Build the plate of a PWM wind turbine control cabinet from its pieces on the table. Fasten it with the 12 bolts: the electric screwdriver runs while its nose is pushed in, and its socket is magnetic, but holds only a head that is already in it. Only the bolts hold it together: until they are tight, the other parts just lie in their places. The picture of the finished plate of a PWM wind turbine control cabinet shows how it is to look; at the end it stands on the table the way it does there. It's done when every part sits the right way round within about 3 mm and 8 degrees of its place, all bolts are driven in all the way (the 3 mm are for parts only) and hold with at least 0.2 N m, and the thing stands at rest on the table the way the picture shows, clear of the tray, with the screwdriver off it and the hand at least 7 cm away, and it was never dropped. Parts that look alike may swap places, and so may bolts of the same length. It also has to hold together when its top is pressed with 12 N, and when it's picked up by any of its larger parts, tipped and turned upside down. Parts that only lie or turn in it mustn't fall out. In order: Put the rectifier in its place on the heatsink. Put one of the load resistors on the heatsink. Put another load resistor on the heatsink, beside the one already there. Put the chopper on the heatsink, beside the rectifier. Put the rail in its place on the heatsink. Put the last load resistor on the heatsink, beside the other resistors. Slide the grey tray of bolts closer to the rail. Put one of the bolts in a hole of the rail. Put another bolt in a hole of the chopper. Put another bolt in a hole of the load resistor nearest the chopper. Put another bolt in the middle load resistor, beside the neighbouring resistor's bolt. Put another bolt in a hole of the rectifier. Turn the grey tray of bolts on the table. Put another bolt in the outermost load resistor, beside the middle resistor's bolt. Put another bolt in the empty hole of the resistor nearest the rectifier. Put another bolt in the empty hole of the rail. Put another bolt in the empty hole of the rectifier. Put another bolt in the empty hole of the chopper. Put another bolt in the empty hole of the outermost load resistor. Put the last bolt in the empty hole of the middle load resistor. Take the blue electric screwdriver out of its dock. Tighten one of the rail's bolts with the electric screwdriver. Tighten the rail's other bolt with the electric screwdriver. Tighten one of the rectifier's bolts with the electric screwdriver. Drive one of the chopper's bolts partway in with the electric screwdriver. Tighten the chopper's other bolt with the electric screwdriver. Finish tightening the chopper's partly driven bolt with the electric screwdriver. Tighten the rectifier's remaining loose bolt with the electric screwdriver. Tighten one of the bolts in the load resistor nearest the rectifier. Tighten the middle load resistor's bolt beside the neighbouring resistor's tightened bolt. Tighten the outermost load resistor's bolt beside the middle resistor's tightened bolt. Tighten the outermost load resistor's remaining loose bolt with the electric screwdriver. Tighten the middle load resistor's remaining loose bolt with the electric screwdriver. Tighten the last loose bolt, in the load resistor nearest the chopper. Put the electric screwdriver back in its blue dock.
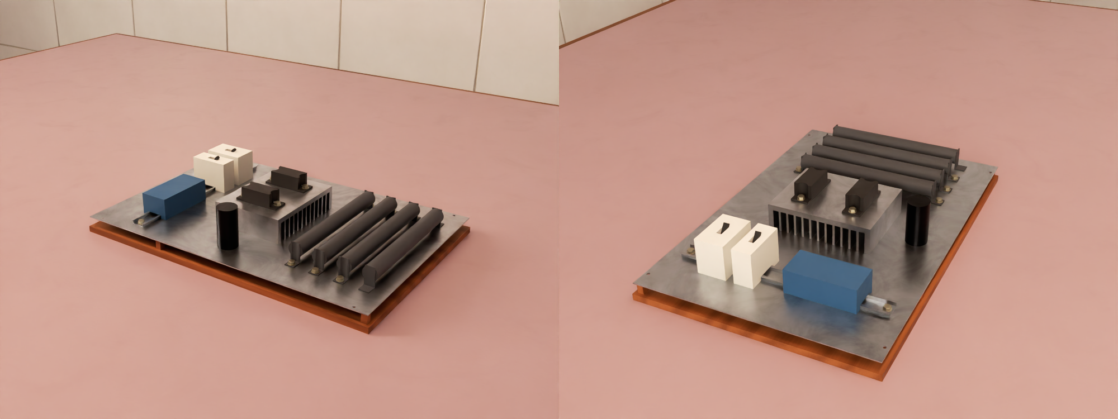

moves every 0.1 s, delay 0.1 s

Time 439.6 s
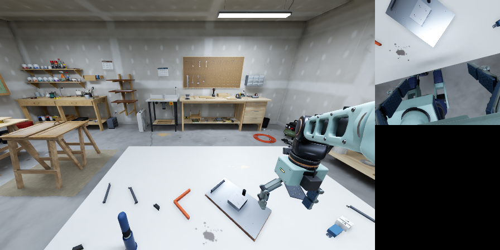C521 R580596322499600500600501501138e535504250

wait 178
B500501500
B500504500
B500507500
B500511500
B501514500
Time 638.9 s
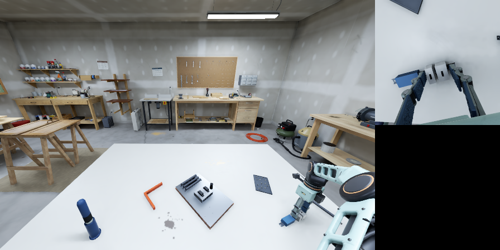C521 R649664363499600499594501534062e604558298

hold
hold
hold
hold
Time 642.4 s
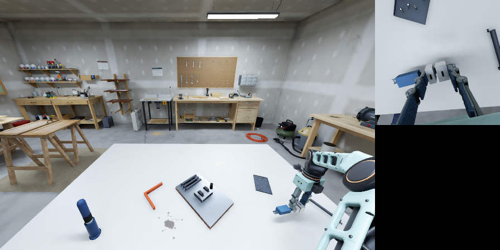C521 R640647363500600500599501515050e597545295

R474493501500518501500
R474497501500518500500
R474498501499518500500
R473499501499518501500
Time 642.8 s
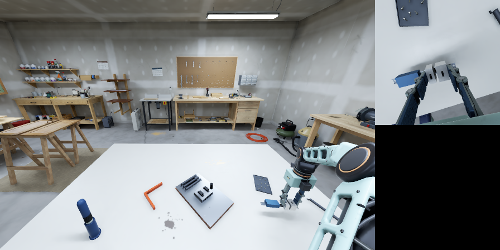C521 R629645364499600500599501486050e590537296

R473500501500518501500
R473500500500518500500
R473499501500518500500
R473499501500518500500
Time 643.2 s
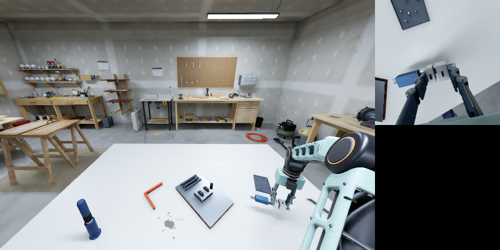C521 R616645364499600500591501460050e583532297

R473500501500518500500
R474499501500518501500
R474499501500518501500e488492501
R474500501500517501500
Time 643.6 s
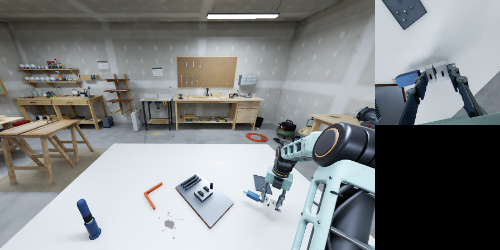C521 R605645364499600500576501435050e575527298

R474500501500517500500
R474499501499518500500
R473499501499518500500
R474500501500518500500
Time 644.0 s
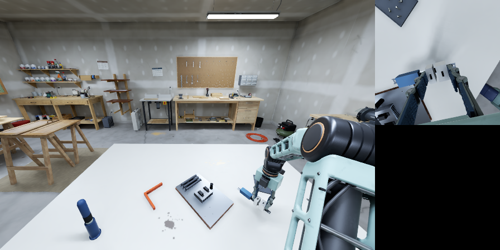C521 R593645365499600500556501417050e569524299

R473500501500518501500
R473499501500518501500
R474499501500518500500
R474500501500518500500
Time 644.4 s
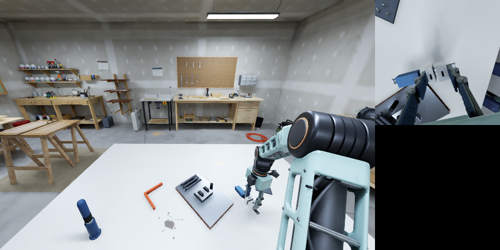C521 R581645365499600501531501405050e562522300

R473500501500518500500
R474500501500518500500
R474499501500518500500
R474499500500517500500
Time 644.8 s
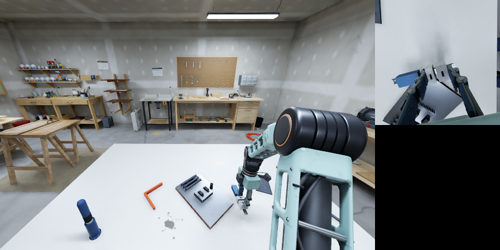C521 R569645365500600501502501400050e554520300

R474500501500517500500
R474500501500518500500e489498501
R473500501500519500500
R474500501500518500500
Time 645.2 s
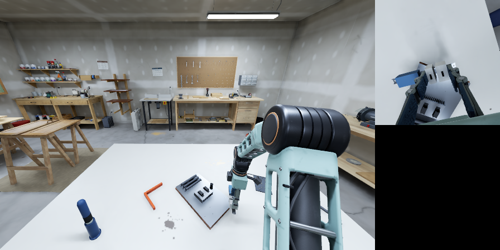C521 R557645366500600501475501403050e548518301

R473500502500518501500
R473499502500518501500
R473500501500518500500
R473503501500518500500
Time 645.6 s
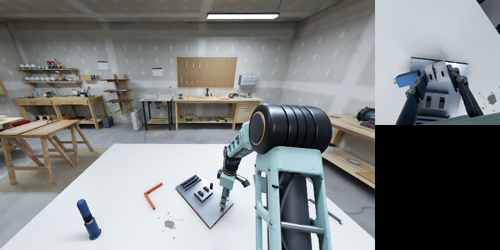C521 R545645366500600501449500414050e542518301

R474508501500518500500
R476513501500516500500
R480516501500513500500
R484517500500511500500
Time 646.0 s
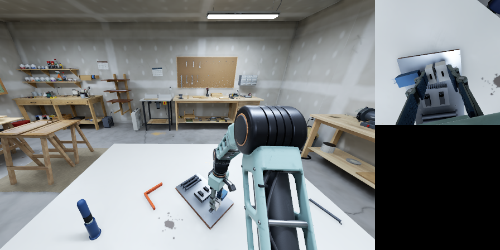C521 R534650367500600500429500430050e535519303

R490515500501507500500
R495510500501503500500
R498505500500502500500
R499501500
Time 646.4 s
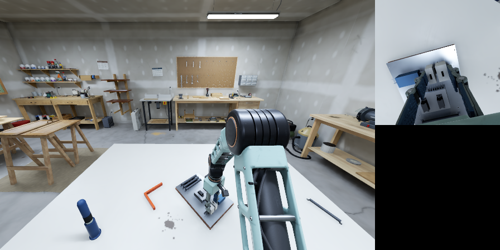C521 R530656367500600501422501437050e532522307

hold
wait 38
R500500500
R500502500
R500504500499500499500
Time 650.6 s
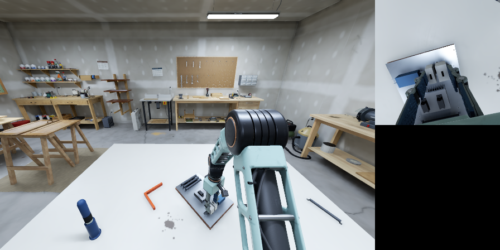C521 R530656367500600501422501437050e532522308

R500506500
R500506500499500499500
R500505500
R500503500
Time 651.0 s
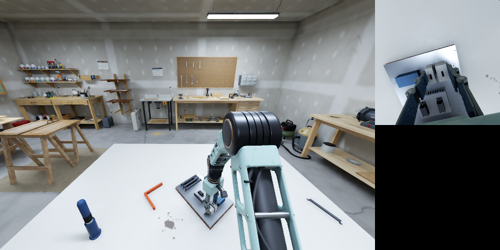C521 R530658367502600499422501437050e531523309

hold
hold
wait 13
R500500500501500500500
hold
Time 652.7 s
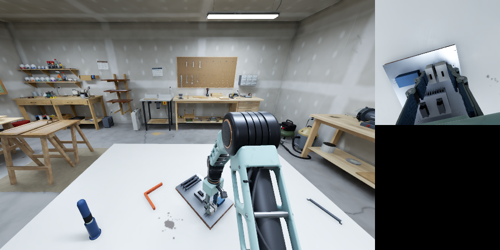C521 R530659367502600499422501437050e531524310

R500500500501500500500
hold
R500501500
hold
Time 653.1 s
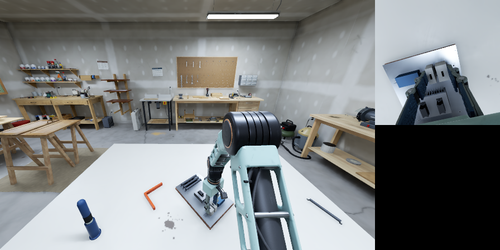C521 R530659367502600500422501437050e531523310

R500501500
R500501500
hold
hold
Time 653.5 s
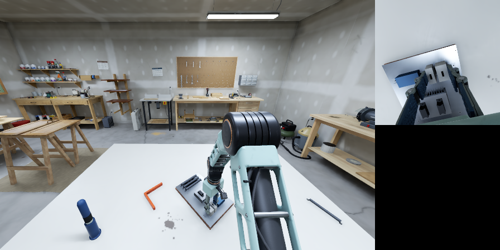C521 R530660367502600500422501437050e531524310

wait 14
R500500500500500501514
R500500500500500501512
hold
hold
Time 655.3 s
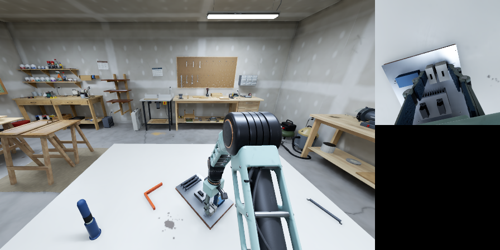C521 R530660367501600500422501437063e531524310

hold
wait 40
R500499500
R500497500
R500494500
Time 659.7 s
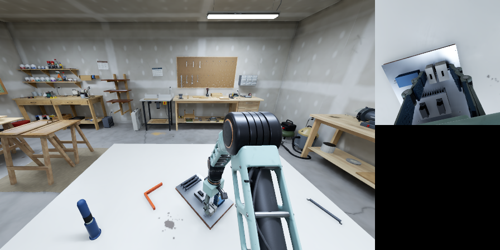C521 R530659367501600500422501437062e531523310

R500491500
R501488500500499500500
R503487499500498500540
R507489498499496502540
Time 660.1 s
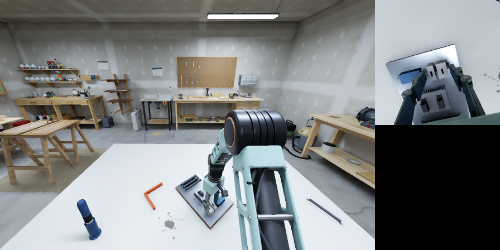C521 R531655367501600501423501436062e531522308

R511493498499494504540e517498496
R517496498499490505540
R521498496498487507540
R524499496498486508535
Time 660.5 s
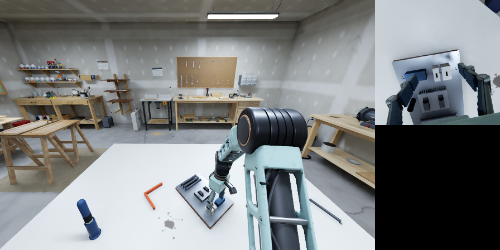C521 R536652366495600499432495427110e538520306

R527499496499485509500
R527498495500485509500
R526497495500485509500
R526497496500485509500
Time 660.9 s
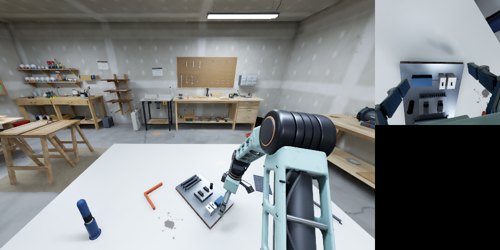C521 R548651364482598494451486414138e550522306

R527498496500485509500
R527498495501485510500e532512499
R526499495502485510500
R527500495502485510500
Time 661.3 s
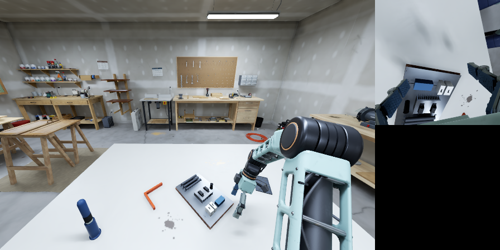C521 R560650362470595489475482405138e563526306

R526501495502486510500
R527501495503486510500
R528501495504486510500
R527503495504486510500
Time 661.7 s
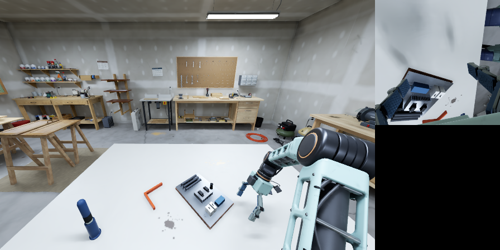C521 R572650360459590485500484401138e576533306

R527506495504487511500
R526512496504487511500
R525517496504488510500
R522521496504489509500
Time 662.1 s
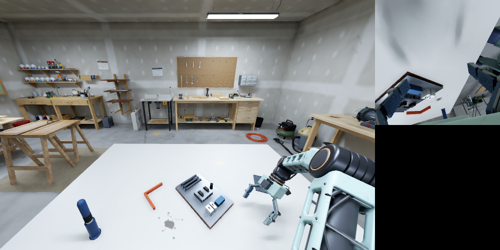C521 R584654358447583481523492403138e588545307

R518522496504491508500
R513519497503494505500
R508513499502497503500
R505507499
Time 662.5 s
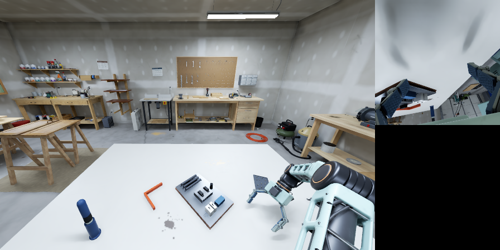C521 R592662356441578478535500406138e596559309

hold
R500500500
hold
hold
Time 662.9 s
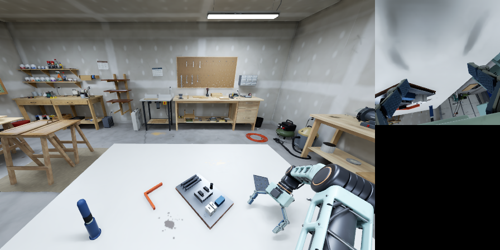C521 R592663356441577478535500406138e597561309

hold
B500498500
B501495500
B501492500
B502489500
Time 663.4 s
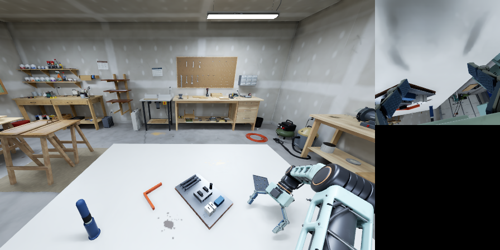C521 R593663356441578478535500406138e597561309

B502486500
B502482500
B502480500
B503477500
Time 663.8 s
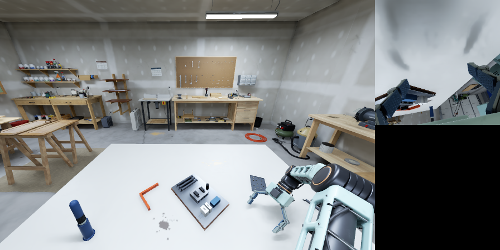C521 R593663356441578478535500406138e596561309

B504475500
B504472500
B504469500
B504468500
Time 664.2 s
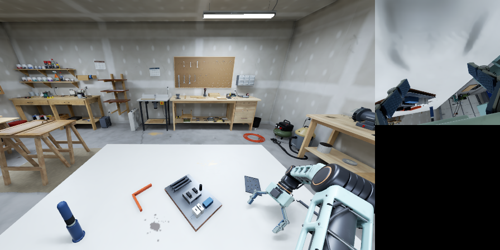C521 R593663356441578478535500406138e597561309

B505467500
B505464500
B505464500
B505463500
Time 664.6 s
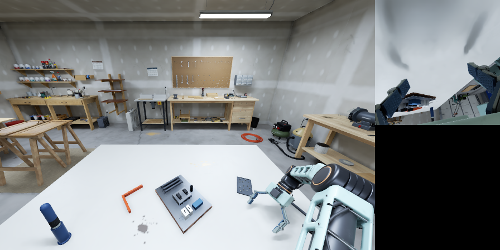C521 R592663356441578478535500406138e597561309

B505463500
B505461500
B505461499
B505461499
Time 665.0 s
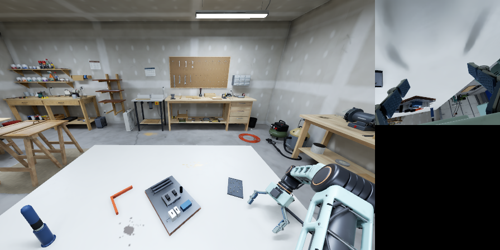C521 R593663356441578478535500406138e595561309

B505463500
B505463500
B505464500
B505465500
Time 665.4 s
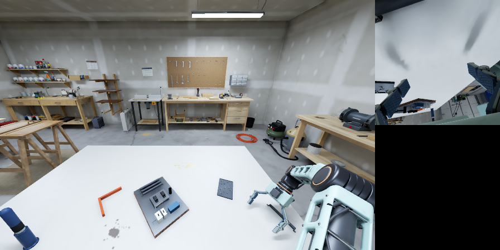C521 R592663356441578478535500406138e595561309

B505466500
B505469500
B504471500
B503472500
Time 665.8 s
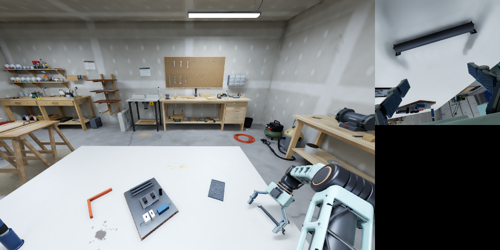C521 R593663356441578478535500406138e596561309

B503475500
B503478500
B503481500
B503483500
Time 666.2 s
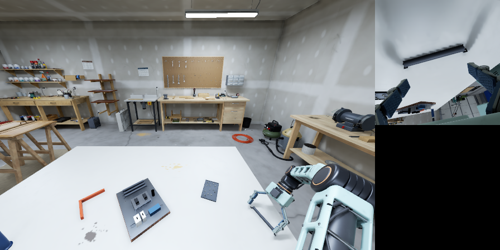C521 R592663356441578478535500406138e596561309

B502486500
B501490500
B501493500
hold
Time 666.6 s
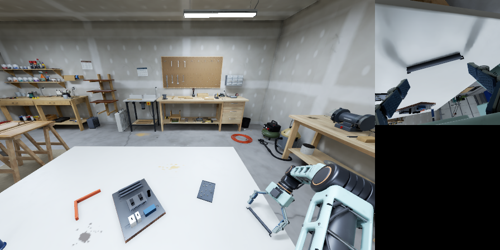C521 R592663356441578478535500406138e597561309

hold
hold
hold
hold
